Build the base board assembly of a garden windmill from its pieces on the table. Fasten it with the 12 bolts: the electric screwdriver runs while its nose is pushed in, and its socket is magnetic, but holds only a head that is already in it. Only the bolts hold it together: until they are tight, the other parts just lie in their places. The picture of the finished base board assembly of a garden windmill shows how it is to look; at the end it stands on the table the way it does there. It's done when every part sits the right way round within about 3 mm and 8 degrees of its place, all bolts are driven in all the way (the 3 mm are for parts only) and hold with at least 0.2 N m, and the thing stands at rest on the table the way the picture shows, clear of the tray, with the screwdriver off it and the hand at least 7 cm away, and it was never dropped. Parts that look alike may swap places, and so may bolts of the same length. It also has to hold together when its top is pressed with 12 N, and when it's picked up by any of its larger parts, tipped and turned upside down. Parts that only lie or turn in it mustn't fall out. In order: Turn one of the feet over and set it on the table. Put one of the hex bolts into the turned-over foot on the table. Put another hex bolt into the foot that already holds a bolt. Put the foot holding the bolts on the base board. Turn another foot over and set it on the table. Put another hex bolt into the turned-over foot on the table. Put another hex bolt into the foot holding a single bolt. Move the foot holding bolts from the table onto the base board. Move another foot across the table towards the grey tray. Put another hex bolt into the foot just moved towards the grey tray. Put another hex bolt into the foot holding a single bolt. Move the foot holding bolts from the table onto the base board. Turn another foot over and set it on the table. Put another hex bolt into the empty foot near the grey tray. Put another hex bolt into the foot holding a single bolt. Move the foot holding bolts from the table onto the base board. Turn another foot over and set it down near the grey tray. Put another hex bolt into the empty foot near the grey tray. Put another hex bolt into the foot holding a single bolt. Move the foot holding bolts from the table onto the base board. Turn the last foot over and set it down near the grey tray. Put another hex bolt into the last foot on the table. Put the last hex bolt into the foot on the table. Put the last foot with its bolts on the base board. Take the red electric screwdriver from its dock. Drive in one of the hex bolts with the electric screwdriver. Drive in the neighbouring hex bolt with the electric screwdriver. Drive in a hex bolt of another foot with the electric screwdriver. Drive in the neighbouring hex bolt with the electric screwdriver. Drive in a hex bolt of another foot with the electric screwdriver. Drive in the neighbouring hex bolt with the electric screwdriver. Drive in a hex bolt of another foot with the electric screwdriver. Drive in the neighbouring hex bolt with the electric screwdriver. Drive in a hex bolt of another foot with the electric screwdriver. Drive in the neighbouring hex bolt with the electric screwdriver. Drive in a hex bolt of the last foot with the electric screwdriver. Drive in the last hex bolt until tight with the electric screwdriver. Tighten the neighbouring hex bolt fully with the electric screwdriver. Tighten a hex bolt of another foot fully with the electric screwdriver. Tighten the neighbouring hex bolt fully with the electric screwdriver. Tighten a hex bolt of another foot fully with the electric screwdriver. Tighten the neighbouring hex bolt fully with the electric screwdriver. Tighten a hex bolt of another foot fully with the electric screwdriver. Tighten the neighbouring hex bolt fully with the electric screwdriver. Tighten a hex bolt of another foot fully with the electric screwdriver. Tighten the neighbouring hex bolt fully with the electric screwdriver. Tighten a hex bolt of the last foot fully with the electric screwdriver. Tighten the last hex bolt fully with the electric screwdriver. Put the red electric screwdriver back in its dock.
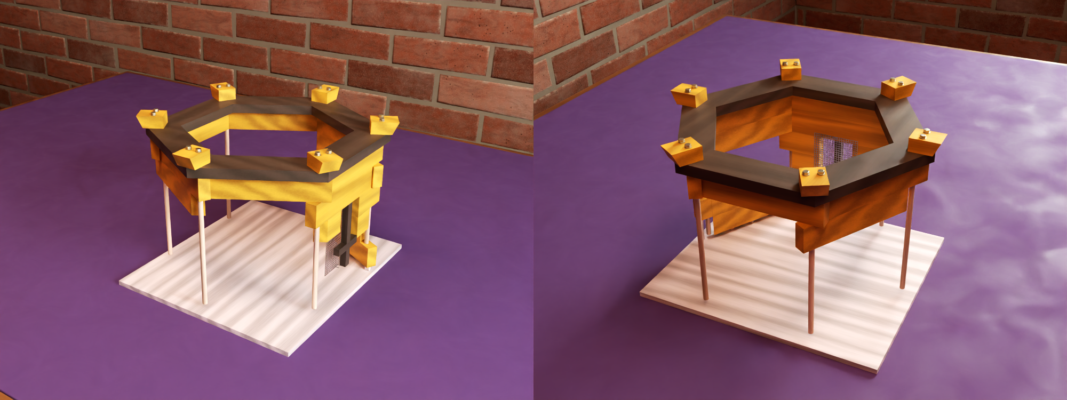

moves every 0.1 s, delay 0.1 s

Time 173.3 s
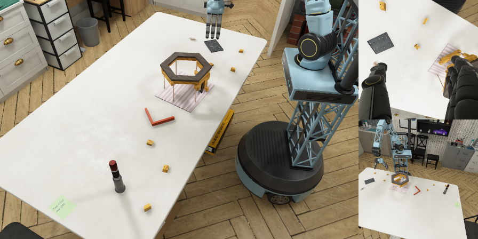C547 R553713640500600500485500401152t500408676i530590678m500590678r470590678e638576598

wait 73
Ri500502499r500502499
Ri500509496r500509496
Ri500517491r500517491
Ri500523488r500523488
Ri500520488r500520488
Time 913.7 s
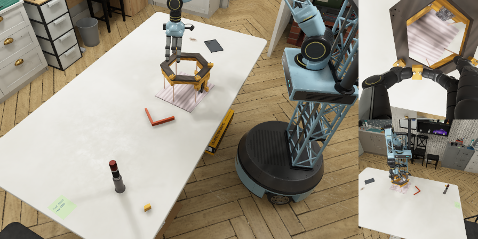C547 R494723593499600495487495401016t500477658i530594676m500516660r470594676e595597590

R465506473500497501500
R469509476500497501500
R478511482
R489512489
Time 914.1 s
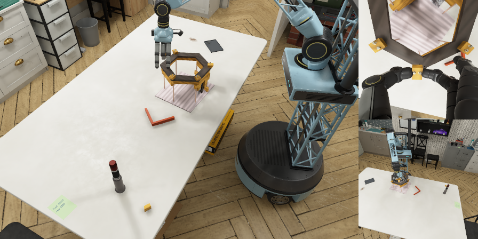C547 R479726583500600495492495400016t500477658i530594676m500516660r470594676e584606586

R497509496
hold
hold
hold
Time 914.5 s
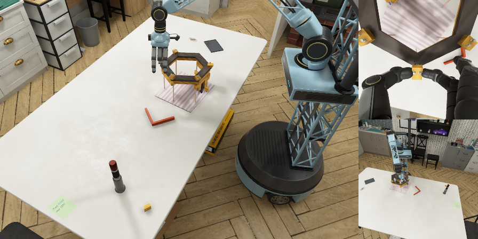C547 R476729580499600495492495400016t500477658i530594676m500516660r470594676e581609585

hold
hold
R500500500
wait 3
R500505500500500499500
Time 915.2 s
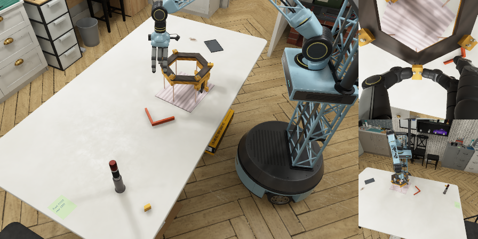C547 R476729580499600495492495400016t500477658i530594676m500516660r470594676e581609585

R499511499
R499513499499499499500
R500509500
R501506501
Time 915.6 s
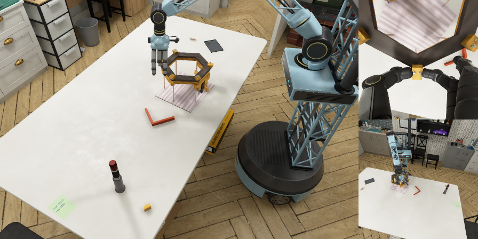C547 R476733580500600494493494400016t500477658i530594676m500516660r470594676e579611585

R501506499
R500505499t500504498m500494497
R500503500t500504499m500493497
R500502500
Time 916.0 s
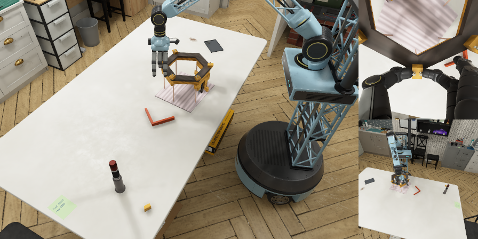C547 R476735580500600494493494400016t500477657i530594676m500516660r470594676e578612586

hold
hold
Rt500505498
hold
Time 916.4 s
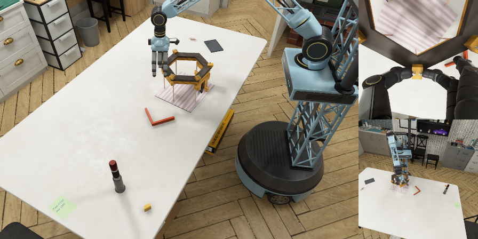C547 R476736580500600494493494400016t500477658i530594676m500516660r470594676e578612586

hold
hold
hold
hold
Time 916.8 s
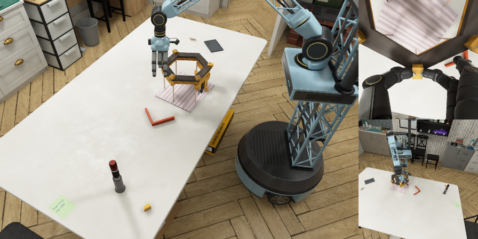C547 R476736580500600494493494400016t500477658i530594676m500517661r470594676e578612586

Rt500503499i500502499m500496498r500502499
Rt500501500i500506498m500500499r500506498
Rt500499500m500501500
Ri500505498m500503500r500505497
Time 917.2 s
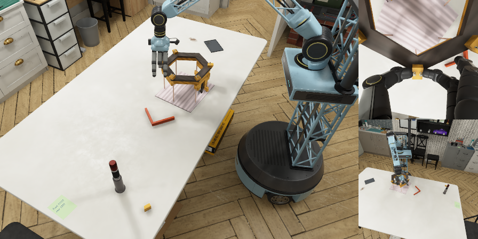C547 R476736580500600494493494400016t500477658i530598675m500517660r470598675e578612586

Rt500498500i500503498m500503500r500503498
Rt500496500i500511493m500505500r500511493
Rt500494500i500515490m500506500r500514491
Rt500493500i500516489m500507499r500517489
